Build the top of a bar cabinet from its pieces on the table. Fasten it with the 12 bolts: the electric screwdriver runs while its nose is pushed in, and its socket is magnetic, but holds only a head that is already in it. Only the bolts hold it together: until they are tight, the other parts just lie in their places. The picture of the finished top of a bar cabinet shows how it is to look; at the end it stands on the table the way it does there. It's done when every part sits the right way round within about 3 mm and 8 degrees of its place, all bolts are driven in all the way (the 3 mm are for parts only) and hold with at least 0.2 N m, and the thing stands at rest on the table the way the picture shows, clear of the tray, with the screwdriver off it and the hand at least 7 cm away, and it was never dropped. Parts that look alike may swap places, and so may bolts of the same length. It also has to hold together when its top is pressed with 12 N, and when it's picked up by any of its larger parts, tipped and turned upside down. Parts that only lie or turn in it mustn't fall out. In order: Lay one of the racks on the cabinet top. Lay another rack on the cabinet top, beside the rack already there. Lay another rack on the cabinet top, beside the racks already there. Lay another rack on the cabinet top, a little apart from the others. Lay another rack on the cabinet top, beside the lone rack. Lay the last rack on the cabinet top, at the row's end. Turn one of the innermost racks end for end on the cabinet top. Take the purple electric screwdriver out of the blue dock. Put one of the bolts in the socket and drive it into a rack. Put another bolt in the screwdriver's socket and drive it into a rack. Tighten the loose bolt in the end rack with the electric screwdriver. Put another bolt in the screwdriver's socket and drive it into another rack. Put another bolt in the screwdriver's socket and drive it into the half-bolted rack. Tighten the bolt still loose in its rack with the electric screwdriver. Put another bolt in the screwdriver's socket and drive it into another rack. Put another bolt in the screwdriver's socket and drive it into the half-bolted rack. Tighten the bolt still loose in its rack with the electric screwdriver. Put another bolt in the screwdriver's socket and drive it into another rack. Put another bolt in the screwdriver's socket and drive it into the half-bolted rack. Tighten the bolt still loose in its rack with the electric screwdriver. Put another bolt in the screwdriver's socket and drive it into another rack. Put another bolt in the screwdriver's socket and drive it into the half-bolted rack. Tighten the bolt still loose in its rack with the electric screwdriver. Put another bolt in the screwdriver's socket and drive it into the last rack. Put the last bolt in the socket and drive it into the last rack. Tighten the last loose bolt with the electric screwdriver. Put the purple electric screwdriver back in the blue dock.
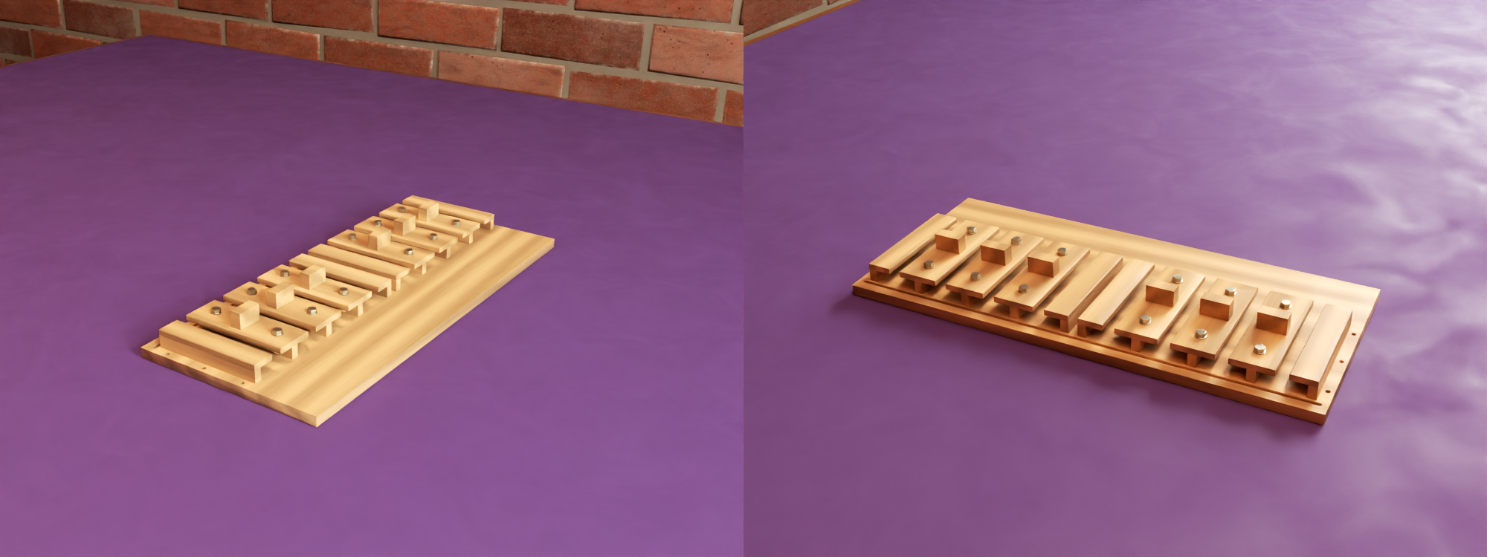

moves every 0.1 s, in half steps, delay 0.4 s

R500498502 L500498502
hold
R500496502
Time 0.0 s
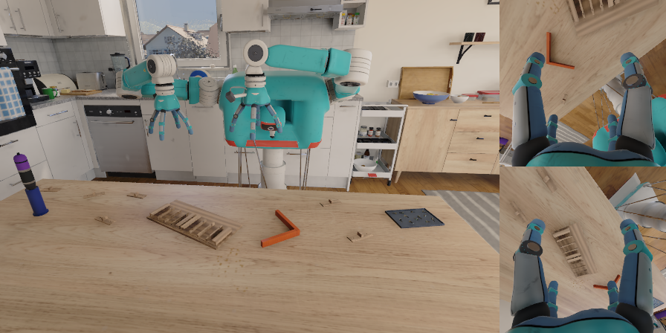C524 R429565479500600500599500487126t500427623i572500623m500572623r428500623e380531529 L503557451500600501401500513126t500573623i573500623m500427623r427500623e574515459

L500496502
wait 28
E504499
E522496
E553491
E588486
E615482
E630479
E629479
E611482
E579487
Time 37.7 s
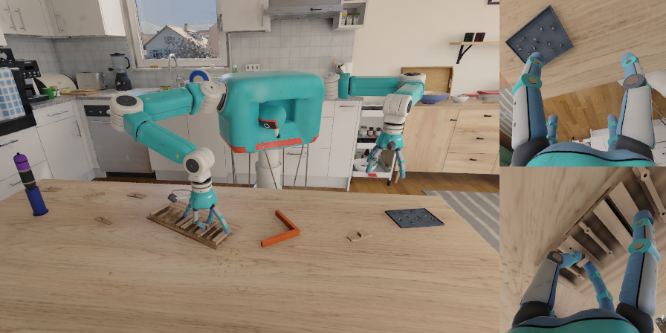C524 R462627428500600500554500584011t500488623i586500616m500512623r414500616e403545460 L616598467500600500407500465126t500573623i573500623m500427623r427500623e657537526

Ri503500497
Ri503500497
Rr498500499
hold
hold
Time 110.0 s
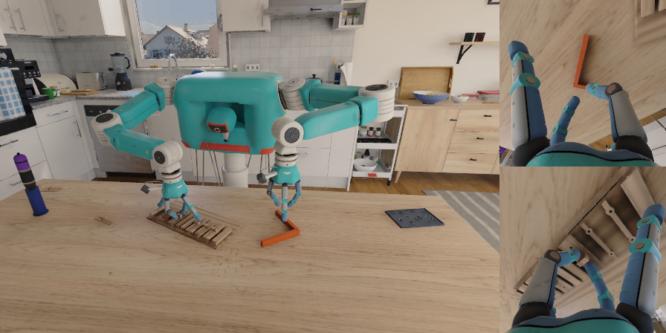C524 R438627443505600497554500584016t500485623i594500610m500515624r409500613e375563484 L522604421500600500401500511018t500515623i590500614m500484623r404500609e589538446

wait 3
Rr496500497
hold
hold
Rr497500497
Rr497500497
Rr497500497
Rr498500498
hold
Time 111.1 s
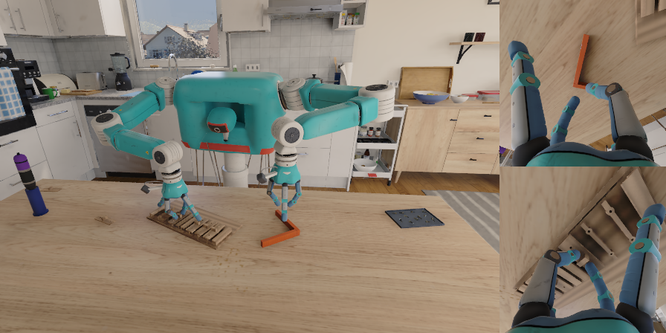C524 R438627443505600497554500584016t500485623i594500610m500515624r407500612e375563484 L522604421500600500401500511018t500515623i590500614m500484623r404500609e589538446

hold
Rr498500498
R501490502r498500498
R501482502r498500498
R499472503
R496464501500502500500
R490462502502506499500r496500497
R480462503503514501500t500497500m500503500
R461466504501526502500
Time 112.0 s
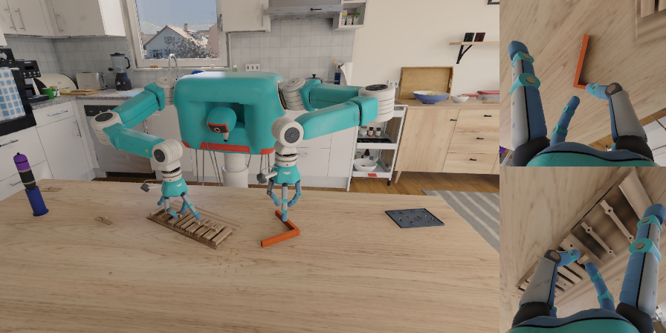C524 R437625443504600497554500584016t500485623i594500610m500515624r410500614e375562483 L522604421500600500401500511018t500515623i590500614m500484623r404500609e589538446

R442470505500538500500r497500497
R421476506502550499500r497500497e444482534
R407480507503560501500r497500497
R403484509503564501500r498500498
R399490510503566501500
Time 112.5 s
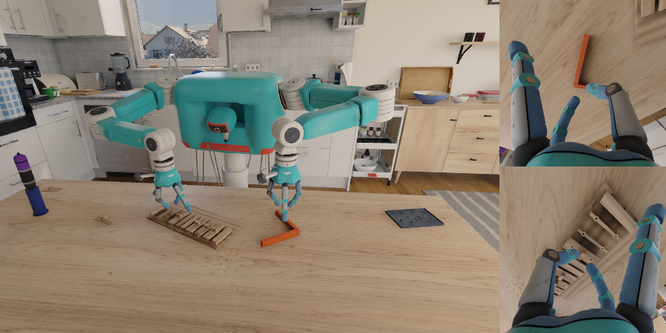C524 R431616444504600497566500575021t500483623i594500610m500517624r407500611e370558485 L522604421500600500401500511018t500515623i590500614m500484623r404500609e589538446

R398496508503566501500
R397502509503566501500r498500498
R398508508503566501500r498500498
R400514508503564501500r498500498
R398518508503564501500
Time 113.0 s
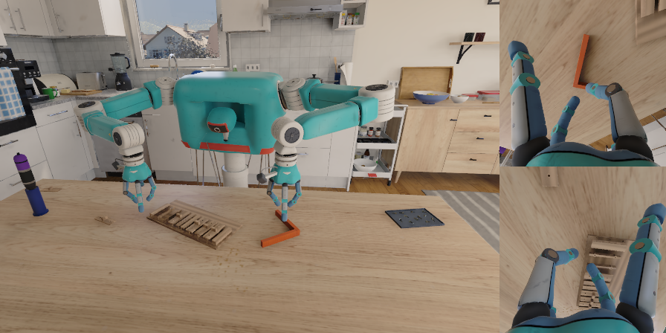C524 R405613446502600498596499527022t500482623i595500610m500518624r408500612e355554496 L522604421500600500401500511018t500515623i590500614m500484623r404500609e589538446

R407520507501560502500
R436524505501542502500
R467524504500522500500
R490514502
hold
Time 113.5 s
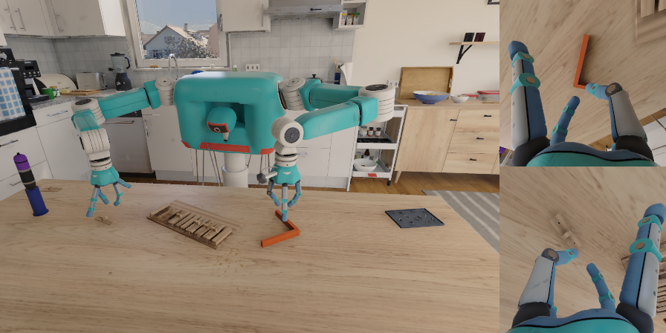C524 R378617447501600500595499468022t500482623i595500610m500518624r410500614e344554510 L522604421500600500401500511018t500515623i590500614m500484623r404500609e589538446

hold
hold
hold
hold
hold
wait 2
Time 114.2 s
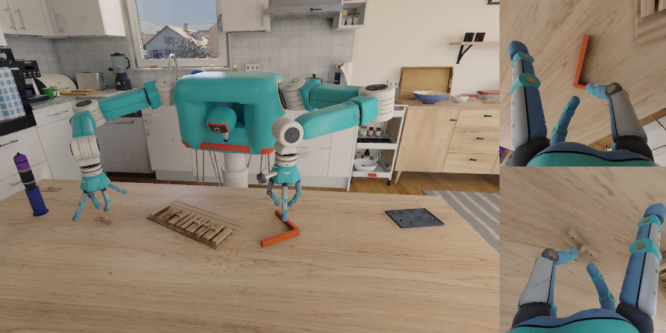C524 R372621448500600500589500454022t500482623i595500610m500518624r410500614e342556513 L522604421500600500401500511018t500515623i590500614m500484623r404500609e589538446

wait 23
R501500502
R500510500
R500520500
R500528500e504508494
R498530501
R498524501
R499516503
R501508502
